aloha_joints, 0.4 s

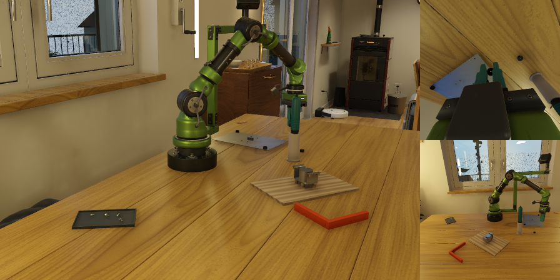R joints -45 36 21 90 -33 68 -4, 234 404 849, 0 -1 -100, 83 -56 0, 16. Camera 716 -1305 1244, -43 87 -26, 90 45 1
[-0.787, 0.621, 0.367, 1.570, -0.579, 1.180, -0.073, 0.17]

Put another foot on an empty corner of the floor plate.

[-0.881, 0.732, 0.365, 1.543, -0.600, 1.090, 0.011, 0.00]
